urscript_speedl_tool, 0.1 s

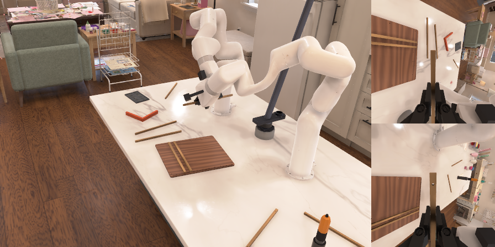R 161 686 1510, 32 71 -63, 33 -70 -63, 9. L 77 686 1433, -33 71 63, -33 -71 63, 7. Camera 1740, 1 49 87, 100 -2 0

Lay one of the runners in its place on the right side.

speedl(in_tool([0.000, 0.000, 0.000, 0.00, 0.00, 0.00]), a=5) # right
rq_move(255) # right
speedl(in_tool([0.000, 0.000, 0.000, 0.00, 0.00, 0.00]), a=5) # left
rq_move(191) # left
